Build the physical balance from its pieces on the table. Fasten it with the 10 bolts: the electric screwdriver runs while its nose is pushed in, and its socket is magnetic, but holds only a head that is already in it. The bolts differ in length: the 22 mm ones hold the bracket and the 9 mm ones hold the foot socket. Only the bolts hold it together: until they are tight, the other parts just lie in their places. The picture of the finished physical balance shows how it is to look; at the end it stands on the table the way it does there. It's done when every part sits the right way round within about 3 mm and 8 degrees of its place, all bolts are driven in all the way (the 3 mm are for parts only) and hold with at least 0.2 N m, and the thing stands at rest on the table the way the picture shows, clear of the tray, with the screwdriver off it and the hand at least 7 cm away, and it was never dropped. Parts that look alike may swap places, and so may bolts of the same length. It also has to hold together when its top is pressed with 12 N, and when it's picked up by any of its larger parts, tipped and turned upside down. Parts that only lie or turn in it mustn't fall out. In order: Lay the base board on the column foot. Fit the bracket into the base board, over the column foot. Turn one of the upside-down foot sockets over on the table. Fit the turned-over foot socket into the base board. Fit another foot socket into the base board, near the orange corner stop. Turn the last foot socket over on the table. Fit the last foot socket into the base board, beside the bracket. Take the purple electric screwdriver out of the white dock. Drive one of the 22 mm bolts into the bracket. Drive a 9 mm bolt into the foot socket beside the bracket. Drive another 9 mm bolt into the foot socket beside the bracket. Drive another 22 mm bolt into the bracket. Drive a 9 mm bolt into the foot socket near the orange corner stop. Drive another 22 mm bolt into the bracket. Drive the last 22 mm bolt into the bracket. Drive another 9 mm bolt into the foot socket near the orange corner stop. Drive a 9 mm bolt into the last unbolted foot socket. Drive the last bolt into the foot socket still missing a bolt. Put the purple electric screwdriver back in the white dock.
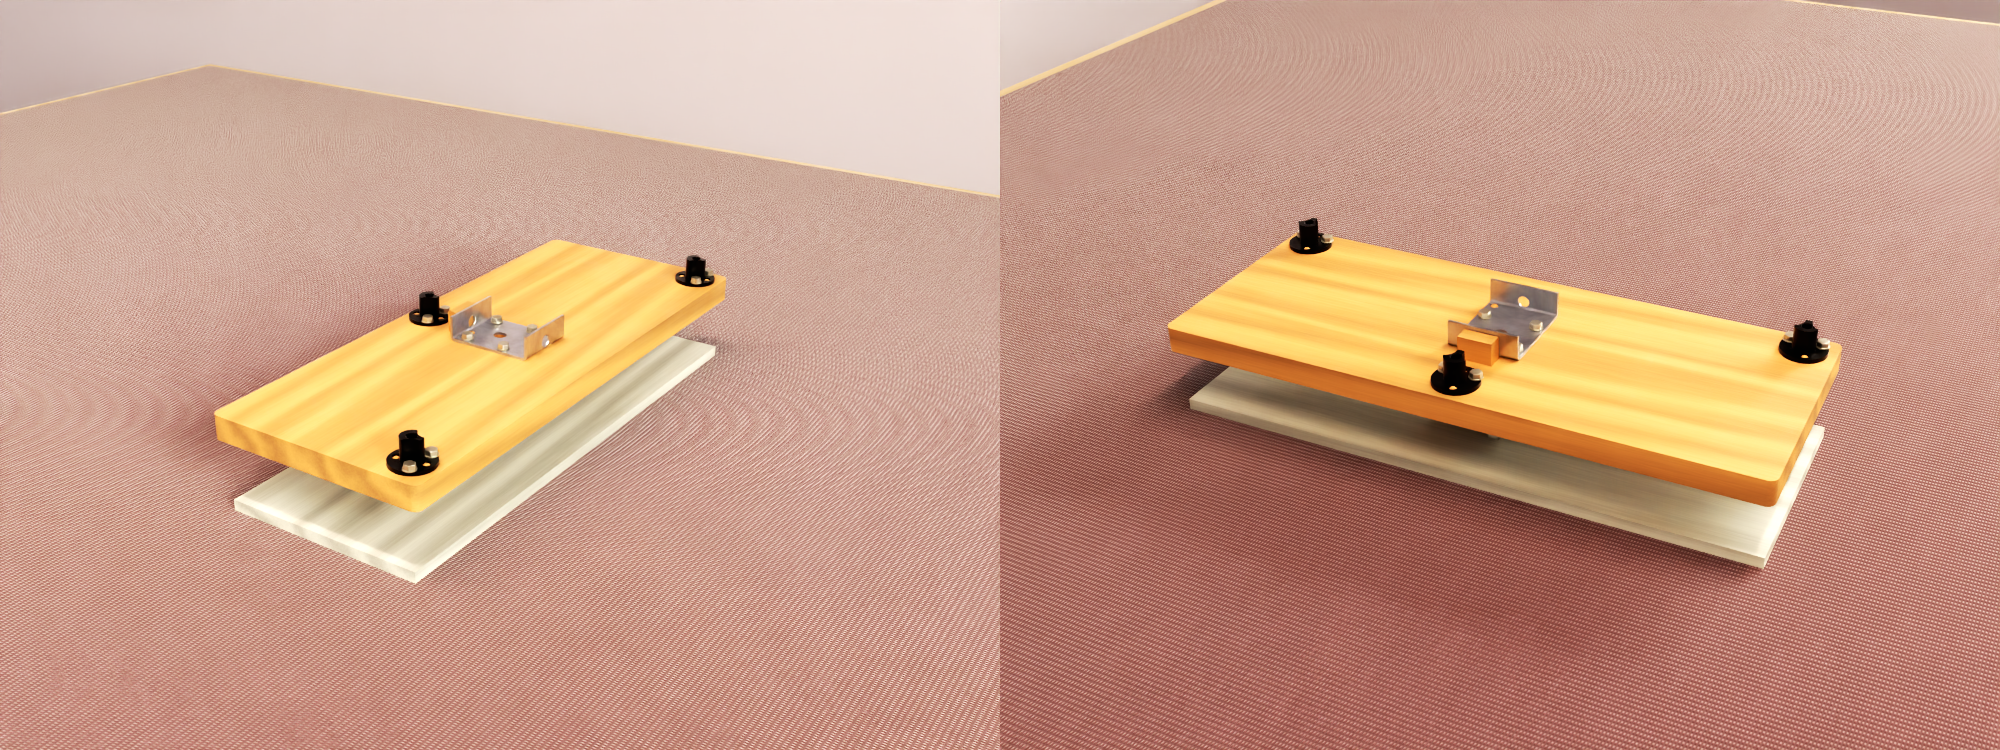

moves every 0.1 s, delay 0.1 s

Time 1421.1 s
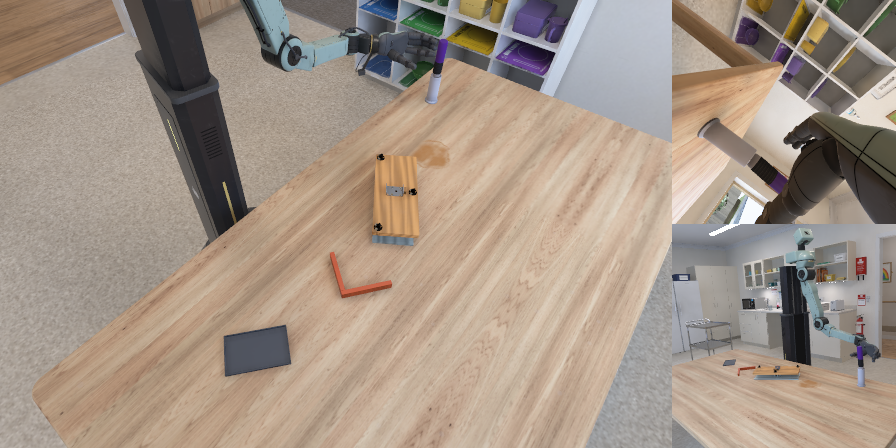C551 R575697596580505440560506580115t520487648i527622650m505626650r484626646e460661543

hold
hold
hold
hold
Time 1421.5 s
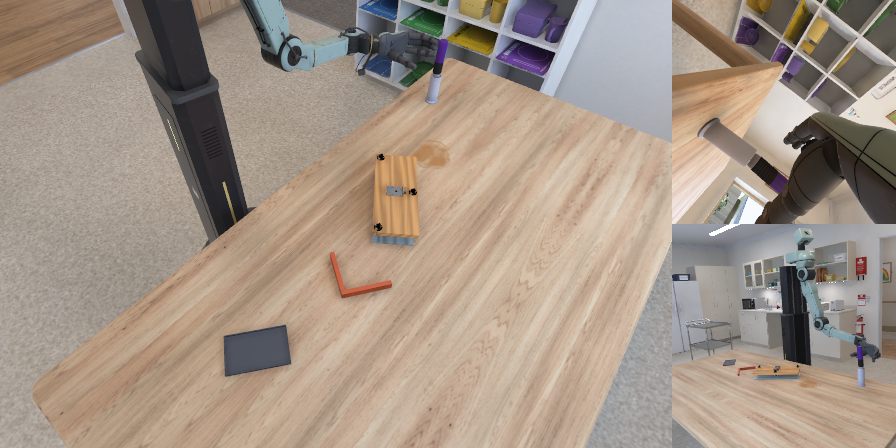C551 R575697596580505440560506580115t520487648i527622650m505626650r484626646e460661543

done
